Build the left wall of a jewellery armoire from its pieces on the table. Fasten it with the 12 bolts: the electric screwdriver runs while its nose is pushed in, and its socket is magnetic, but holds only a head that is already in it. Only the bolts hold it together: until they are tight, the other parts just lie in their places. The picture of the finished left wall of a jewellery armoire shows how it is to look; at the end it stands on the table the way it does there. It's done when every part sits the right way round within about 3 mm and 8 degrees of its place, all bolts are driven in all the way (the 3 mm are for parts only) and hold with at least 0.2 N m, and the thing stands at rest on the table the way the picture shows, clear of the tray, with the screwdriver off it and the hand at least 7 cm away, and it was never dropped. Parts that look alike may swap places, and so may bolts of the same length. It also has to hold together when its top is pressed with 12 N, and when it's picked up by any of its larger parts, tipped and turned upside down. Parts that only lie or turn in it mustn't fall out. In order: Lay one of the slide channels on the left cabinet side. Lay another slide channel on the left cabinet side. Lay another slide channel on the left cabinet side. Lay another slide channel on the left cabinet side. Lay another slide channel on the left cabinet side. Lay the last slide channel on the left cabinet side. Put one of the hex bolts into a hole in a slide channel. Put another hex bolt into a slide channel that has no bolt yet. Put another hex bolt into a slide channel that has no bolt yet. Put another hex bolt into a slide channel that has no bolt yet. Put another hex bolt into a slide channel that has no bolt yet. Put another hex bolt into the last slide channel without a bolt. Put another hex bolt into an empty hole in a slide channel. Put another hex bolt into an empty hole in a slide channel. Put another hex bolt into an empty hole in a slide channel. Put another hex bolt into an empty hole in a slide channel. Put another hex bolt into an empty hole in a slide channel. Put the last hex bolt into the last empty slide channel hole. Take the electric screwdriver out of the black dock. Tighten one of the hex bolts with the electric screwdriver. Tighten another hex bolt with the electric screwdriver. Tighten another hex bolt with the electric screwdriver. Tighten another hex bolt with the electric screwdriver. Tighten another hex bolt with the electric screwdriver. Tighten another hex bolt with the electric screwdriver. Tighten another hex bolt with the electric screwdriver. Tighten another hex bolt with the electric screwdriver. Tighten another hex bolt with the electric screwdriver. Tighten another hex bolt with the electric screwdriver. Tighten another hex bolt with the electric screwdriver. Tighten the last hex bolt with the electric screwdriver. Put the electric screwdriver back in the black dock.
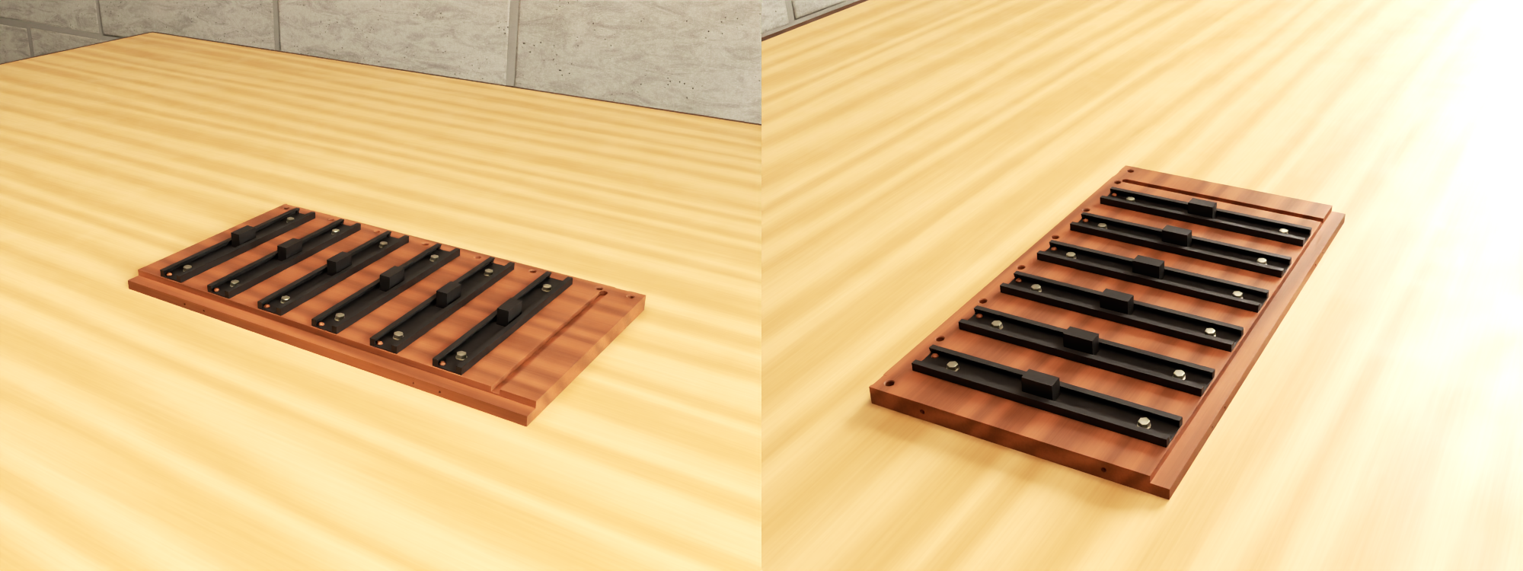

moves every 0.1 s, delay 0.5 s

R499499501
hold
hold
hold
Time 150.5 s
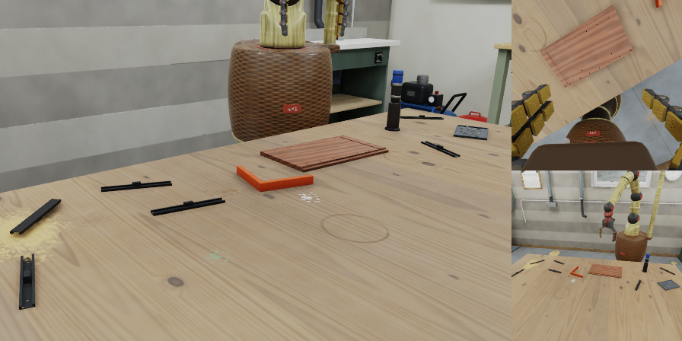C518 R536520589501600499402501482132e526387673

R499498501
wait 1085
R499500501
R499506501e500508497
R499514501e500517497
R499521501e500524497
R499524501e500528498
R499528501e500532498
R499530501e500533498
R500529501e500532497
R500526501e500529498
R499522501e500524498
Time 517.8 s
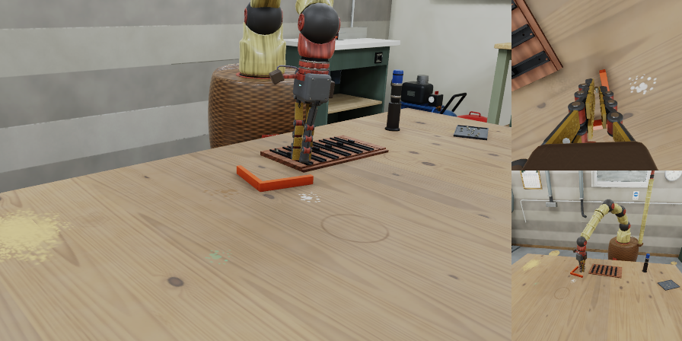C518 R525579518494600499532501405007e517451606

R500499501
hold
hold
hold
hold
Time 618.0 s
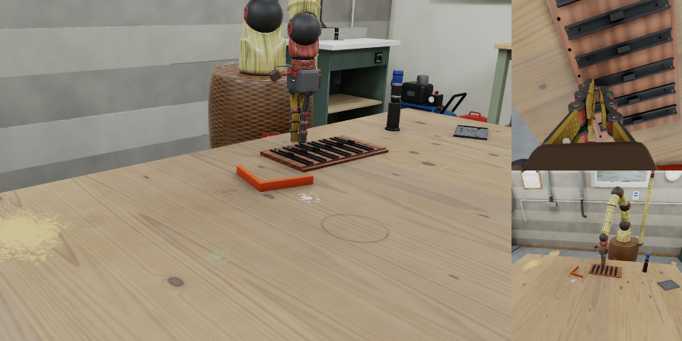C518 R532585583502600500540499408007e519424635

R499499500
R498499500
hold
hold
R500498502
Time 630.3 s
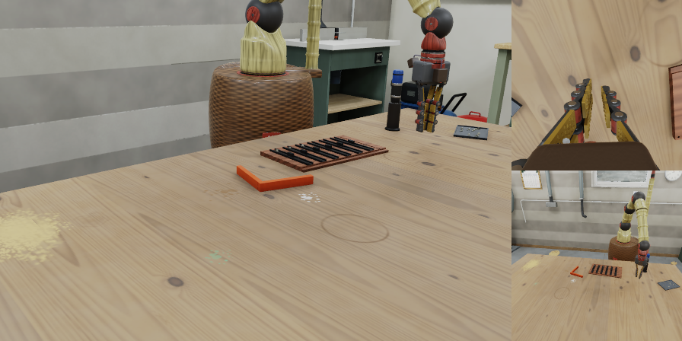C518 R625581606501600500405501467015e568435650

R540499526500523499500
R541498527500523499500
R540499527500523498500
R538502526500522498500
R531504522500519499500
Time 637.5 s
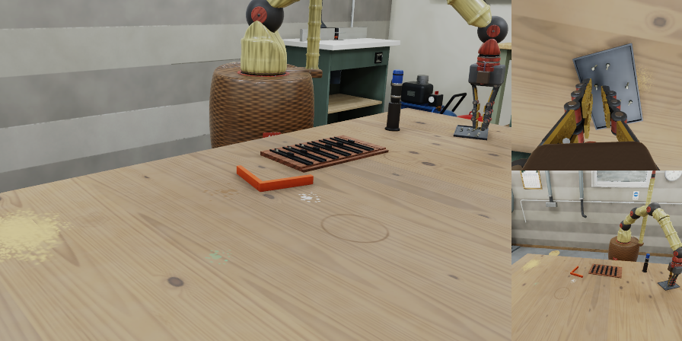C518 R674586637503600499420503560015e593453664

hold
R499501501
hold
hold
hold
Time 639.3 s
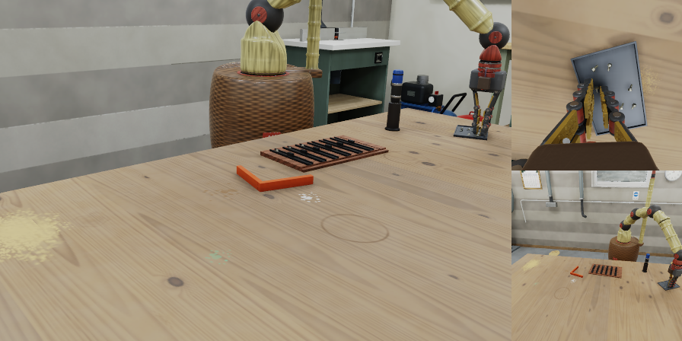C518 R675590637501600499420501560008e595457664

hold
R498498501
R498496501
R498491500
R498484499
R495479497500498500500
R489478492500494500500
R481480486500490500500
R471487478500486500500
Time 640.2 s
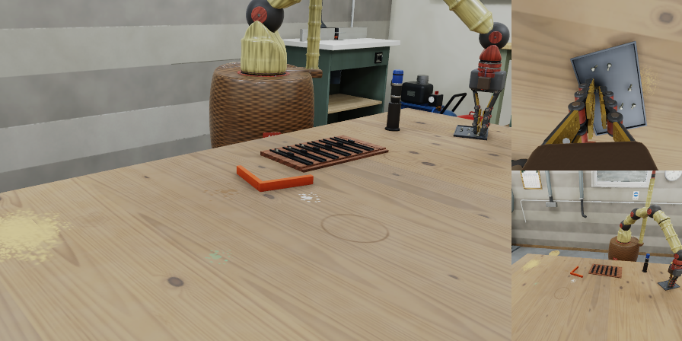C518 R674590638501600499420501560007e595456664

R464493473500483500500
R459497471500482501500
R458497472500481501500
R458498472500480500500
R459498471499480500500
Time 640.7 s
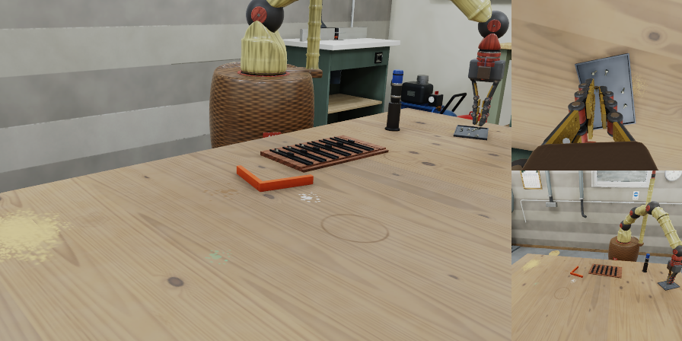C518 R669581633501600499414501551007e588447662

R458498470499481501500
R458498470500481501500
R459497470500481500500
R459497470499480500500
R459498470499480501500
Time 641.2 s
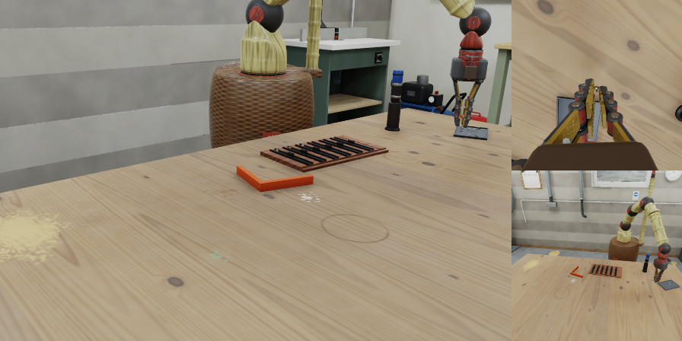C518 R648580616502600500402502518007e577440654

R458498470500481501500
R458498469500481501500
R458498469499480501500
R459498469499480501500
R459498469499481500500
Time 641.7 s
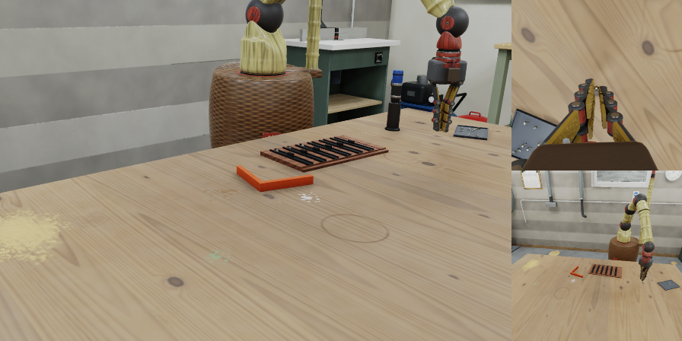C518 R626580599502600499402502482007e566436645

R460497469500481500500
R461497470500480501500
R461497470499480501500
R460498471499481500500
R459498471499481500500
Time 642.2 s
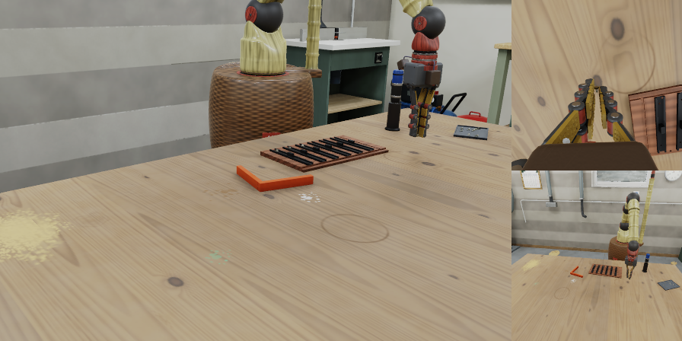C518 R605580581502600500414501448007e554435636

R459498471499480501500
R459498470499480501500
R459498470500481501500
R459497469500481500500
R460496468499480500500
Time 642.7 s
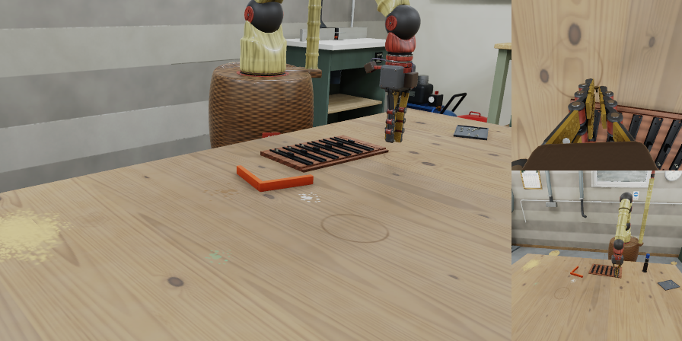C518 R584579565503600500438502421007e544435628

R459497470499480500500
R459497470499481501500
R459499471499481501500
R459499471499480500500
R459498471499480500500
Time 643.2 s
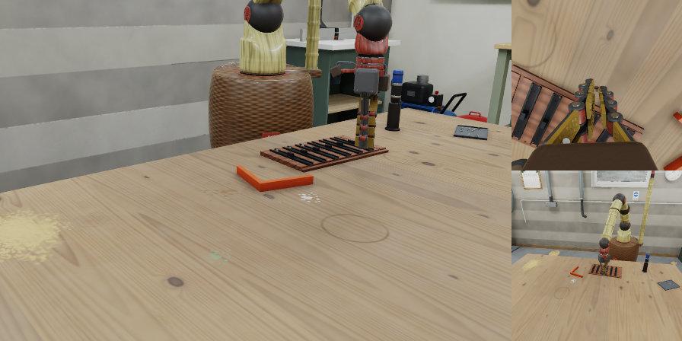C518 R563579548502600501470501404007e533438619

R460497471499481501500
R460497470499481501500
R463499471500482500500
R468503475500485500500
R476508483499489500500
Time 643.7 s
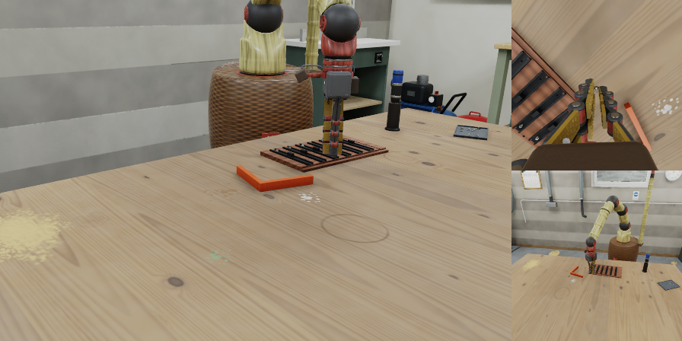C518 R542579531502600501507500400007e522443611

R486509491499493501500
R493508497499496501500
R498505500
R500503502
R500501502
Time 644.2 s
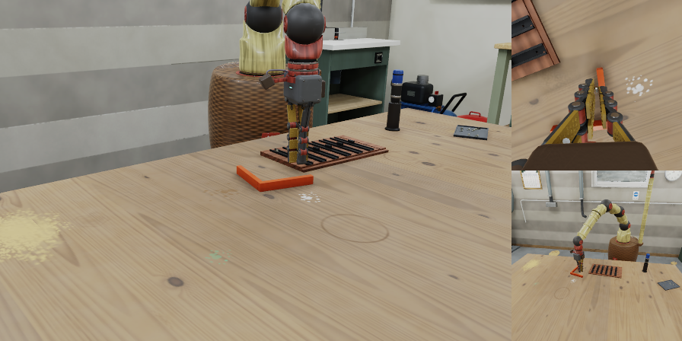C518 R524580516502600501538501407007e513452603

hold
hold
hold
hold
hold
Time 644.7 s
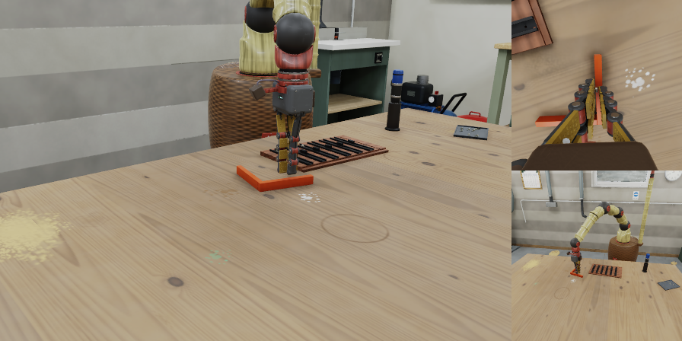C518 R521584514501600501543500409007e513454601

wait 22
R500499501500501500500
R500500500
R499502500500502500500
R499503501
R499503502499502500500
R499501501
R499500501
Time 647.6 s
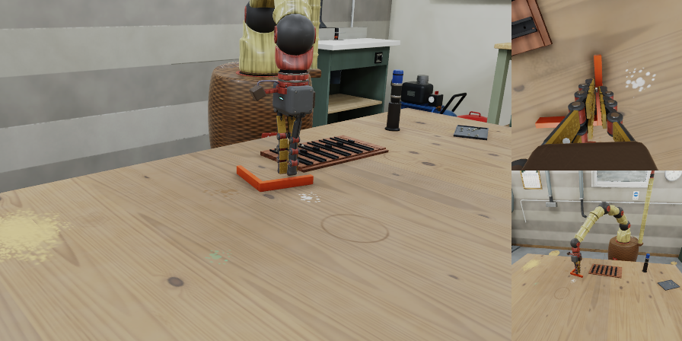C518 R521584514501600501541500409007e513454601

R500500501
R500500501
hold
hold
hold
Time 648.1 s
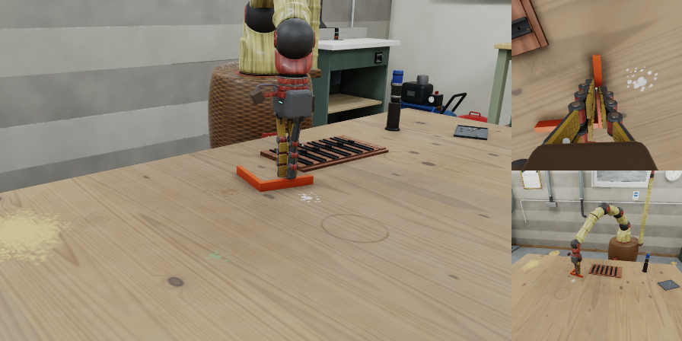C518 R521586514501600500539499408007e513455601

hold
R500500501500500499508
hold
hold
hold
hold
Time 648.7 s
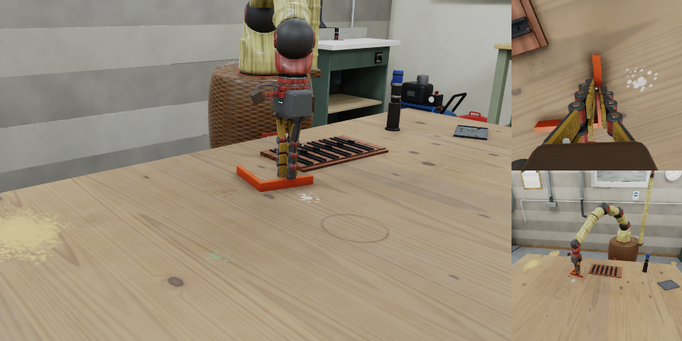C518 R521586514501600500539499408007e513455601

hold
hold
hold
hold
hold
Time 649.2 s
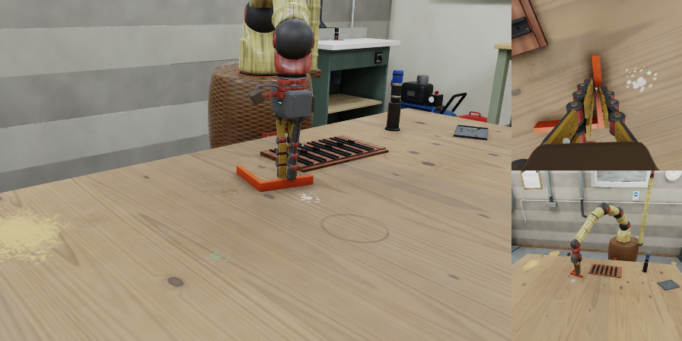C518 R521586514502600500539499408014e513455601

hold
R500499502500500501500
R500498502500500502500
R501497501498500505500
R502495501496500508500
R503495502495500512500
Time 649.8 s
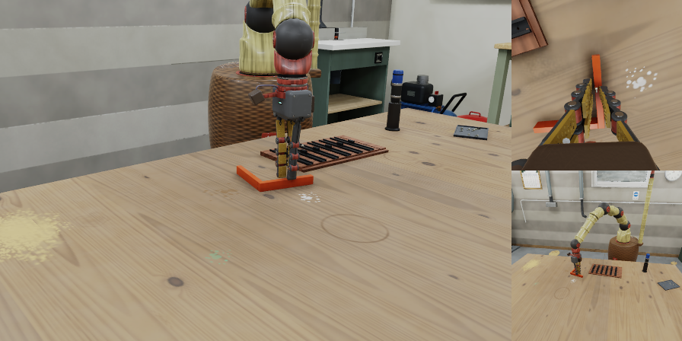C518 R521586514502600500539499408014e513455601

R503495503494500515500
R503496503493499516500e524500501
R503496502493499517500
R503496501493500517500
R503499503493500517500
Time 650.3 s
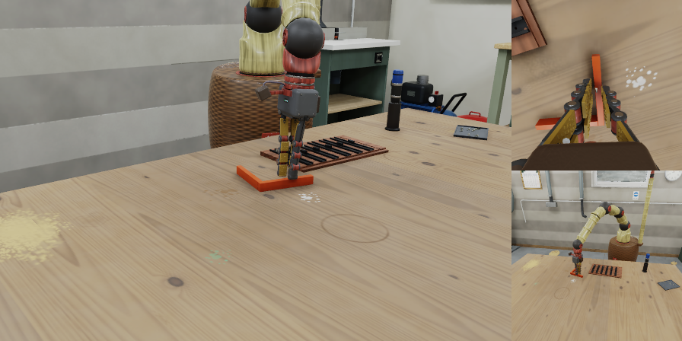C518 R522585514490599495539499408015e517453603

R503497502492500516500
R503497502492499516500
R502497502493499517500
R502499502493500517500
R503499501492500516500
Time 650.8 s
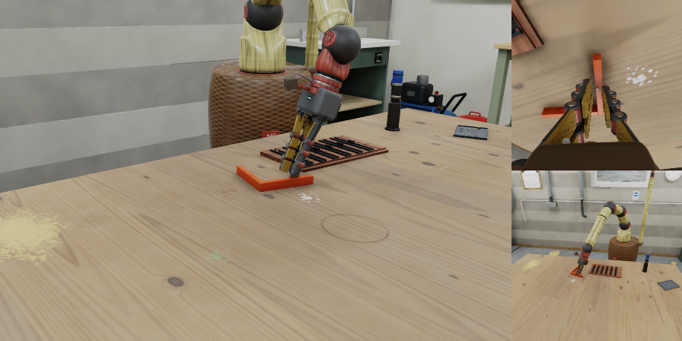C518 R523585515462591483540500408015e529453605

R503499501492500516500
R503499502493500517500
R502500502493500517500
R502501502493499517500
R502501502493499517496
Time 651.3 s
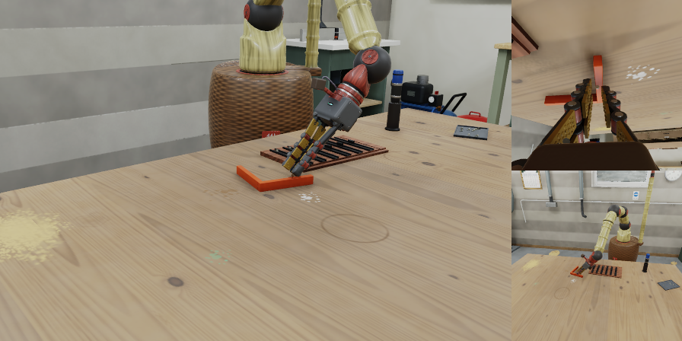C518 R525585516438573472541500409015e540460607

R501501503493500516500
R501501502493500515500
R500500502494499512506
R500500502496499508500
R499498501498500504500
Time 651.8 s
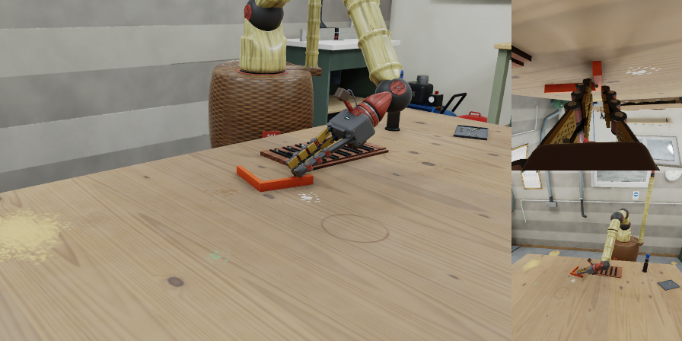C518 R527586516420548464542501409015e550474605

R499498501
hold
hold
hold
hold
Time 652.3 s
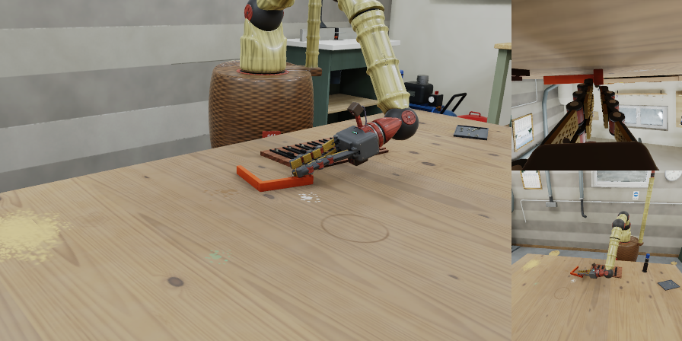C518 R527587517413529460542500409011e555485604

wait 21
R498499500
R497499500500501500500
R495499499500502500500
R495499498500502500500
R495499499
R496499500500501500500
R497499500
R498499500
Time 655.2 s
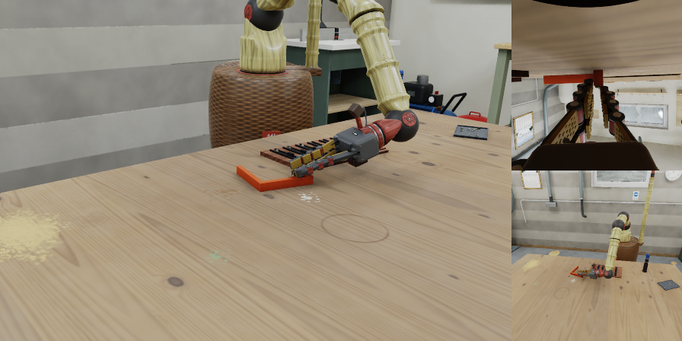C518 R527587517413529461541501409011e555486604

R498499501
R498499501
hold
hold
hold
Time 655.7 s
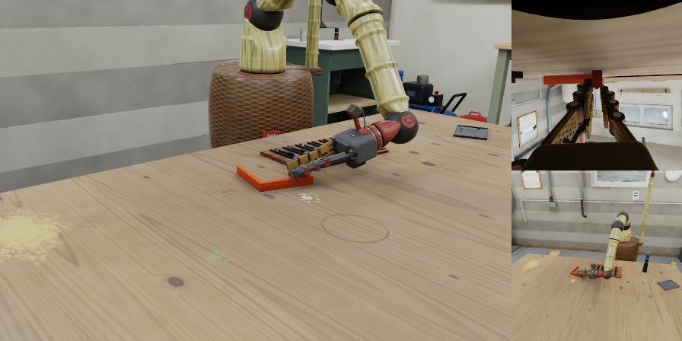C518 R525587516412529463539501408011e554487603

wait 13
R499498501499500500496
hold
hold
R499498501500500500504
hold
hold
hold
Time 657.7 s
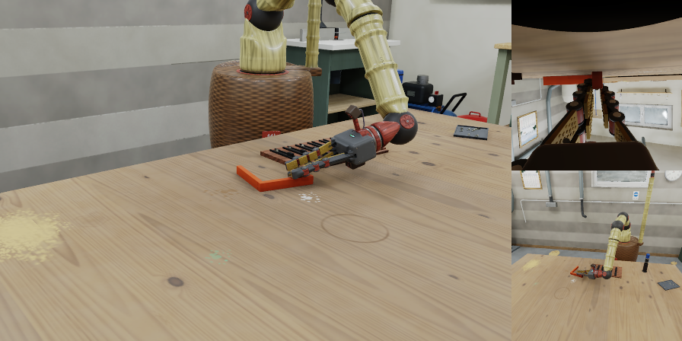C518 R525587516412528463539500408011e554487603

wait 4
R499497501
R499494501
R498489502
R498485503500500499500
R499481506501501498500
R500482511502501496500
R502485519503500492500
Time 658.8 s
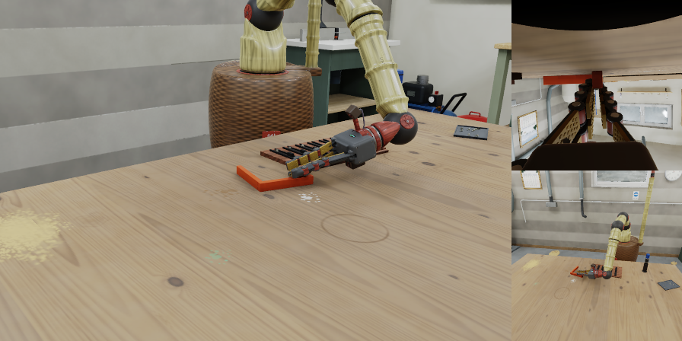C518 R525587516412528462539500408007e554487603

R504490529505500487500
R507494539508501482500
R508498545510501479500
R509500546510501477500
R509502547510501477500
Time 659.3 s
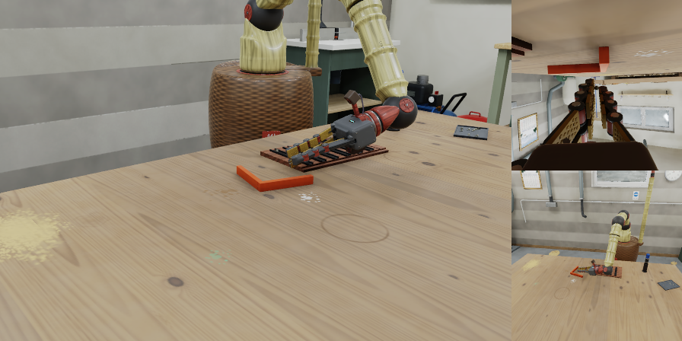C518 R525579520414535463540500408007e552474607

R509502547510501477500
R510501547511501477500
R511500548511501476500
R512500548511501476500
R511500548510501477500
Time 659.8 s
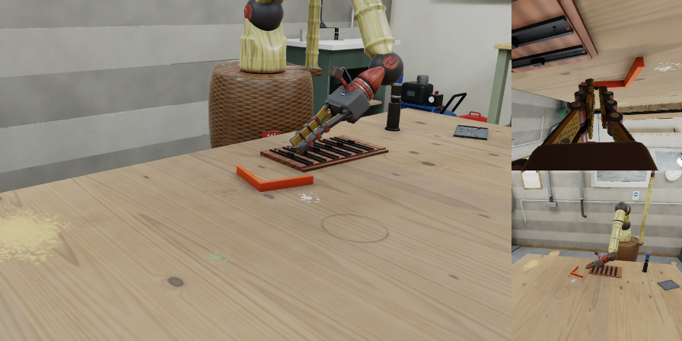C518 R530579543433568471540500408007e546448621

R510500548510501477500
R510500547511500477500
R509502543510500479500
R507505535508500482500
R505509524506500487500
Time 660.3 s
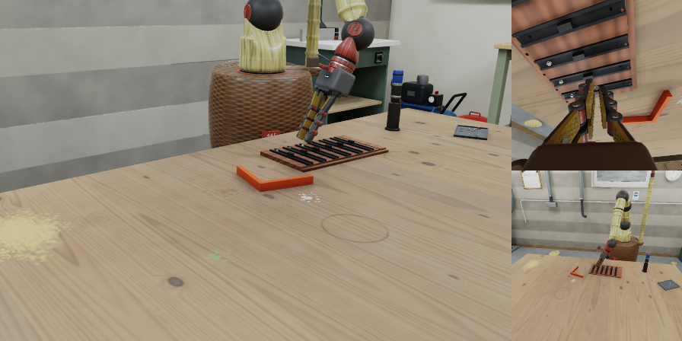C518 R536579569466593485539499408007e534429634

R502510513503500492500
R500509506
R499506504
hold
hold
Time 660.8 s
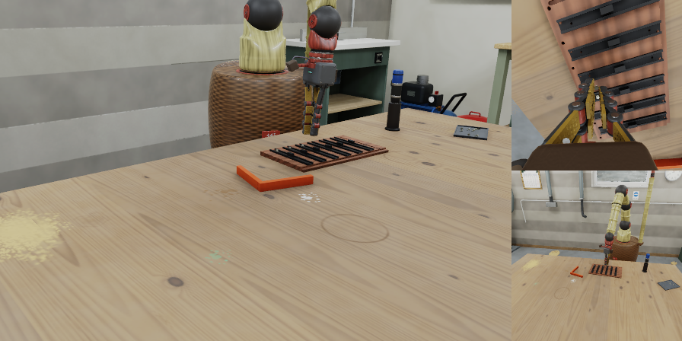C518 R541581589498600499539500408007e525421639

hold
hold
R499499500
hold
hold
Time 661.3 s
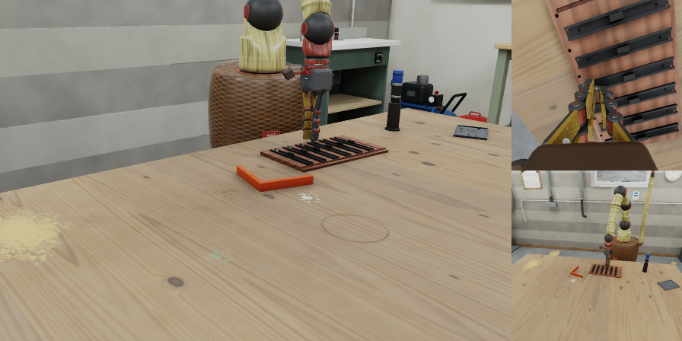C518 R541585590501600500539500408007e524423638

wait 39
R499500501
R499501501
R499503501
R499503500
R499502500
hold
hold
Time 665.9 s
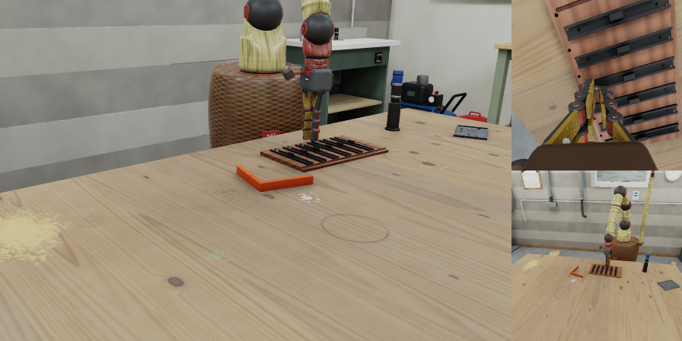C518 R541585590501600500539500408007e524423637

hold
hold
R499499501
hold
R500498501
hold
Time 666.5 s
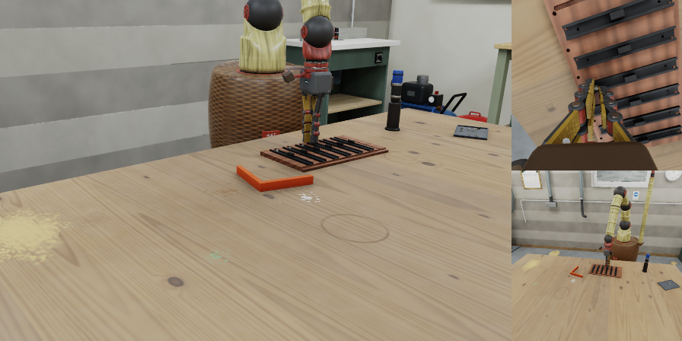C518 R541587590501600500539500408007e525424636

R499499500
hold
hold
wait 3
R499499501
hold
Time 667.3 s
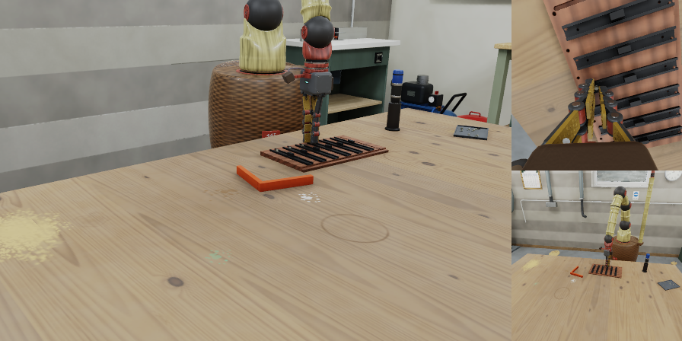C518 R541587590501600500539500408007e525424636

hold
R499499501
hold
hold
hold
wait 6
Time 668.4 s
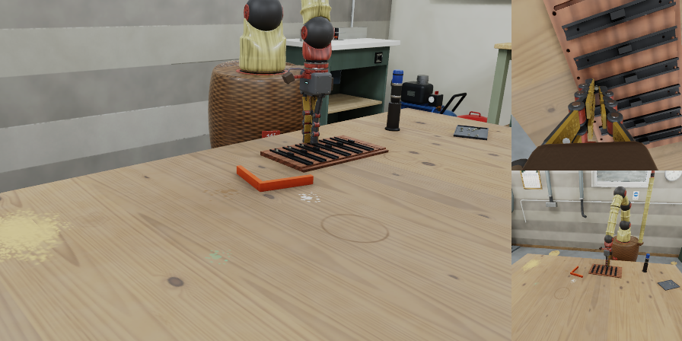C518 R541587590501600500539500408007e525424636

hold
hold
hold
hold
hold
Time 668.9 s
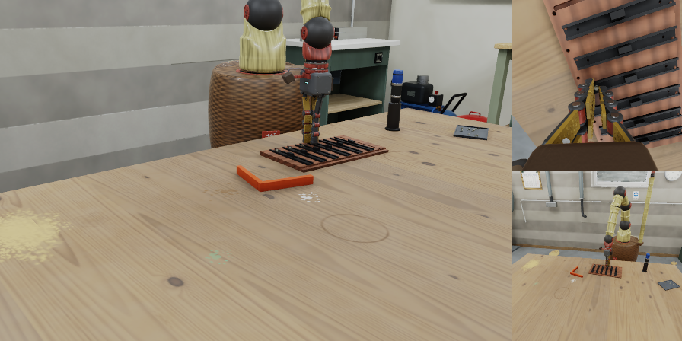C518 R541587590501600500539500408007e525424636

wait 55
R499499500500500499515
hold
hold
hold
hold
R498500503501500500489
hold
R499498502
R499496502
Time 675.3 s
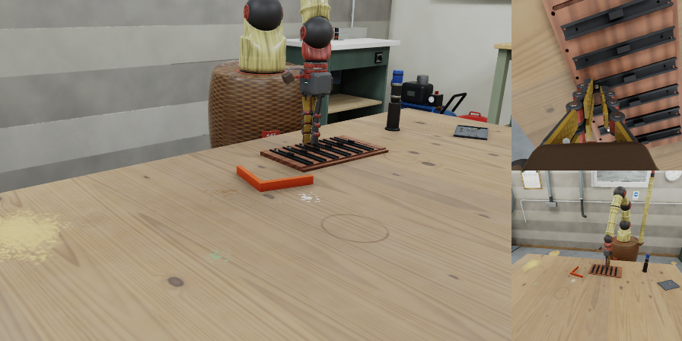C518 R541587589502600500539499408019e525424636

R500489502
R502483502
R510481504500501500508
R519483506500503500500
R531489509501504500500
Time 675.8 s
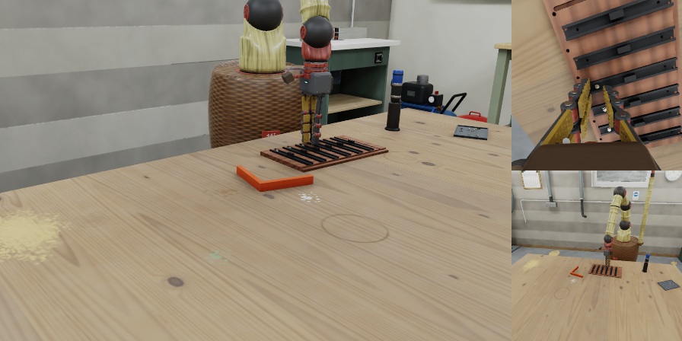C518 R541587590502600501539500408015e524424636

R541494510501505499500
R546498512501506499500
R548499513501506499500
R547500514502506498500
R547500515502507498500
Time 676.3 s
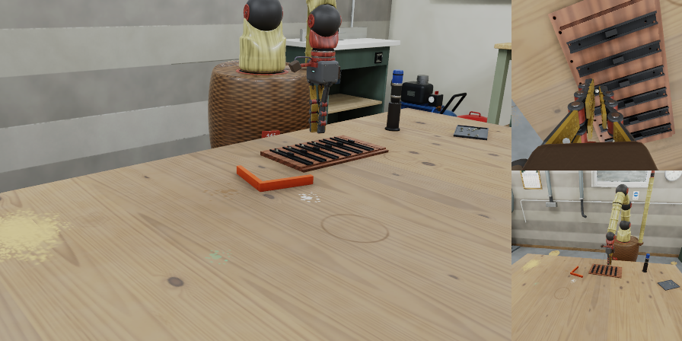C518 R549579592501600501535500406013e527420642

R546500515501507498500
R547500515501506498500
R547499514501506498500
R548500514501507498500
R548500514501507498500
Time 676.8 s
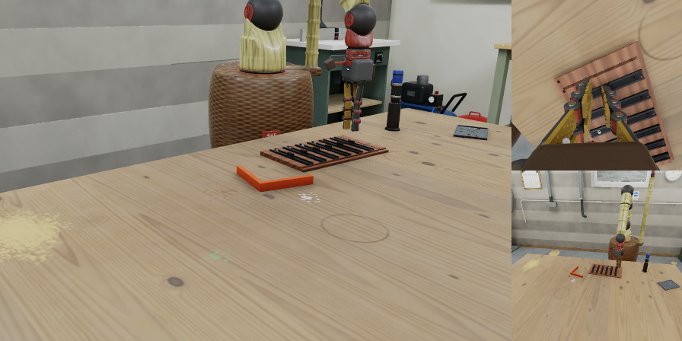C518 R574579599502600503524502403015e540422645

R548501516502506498500
R548500515501506498500
R548500514501506497500
R548499515501506497500
R547499515501507498500
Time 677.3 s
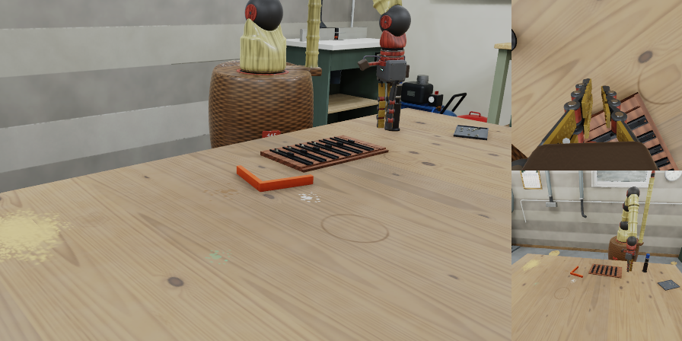C518 R600580607504600503512503401015e553426649

R548499514501507498500
R549500514501506498500
R549500514501506498500
R548500514501506498500
R547499513501507497500
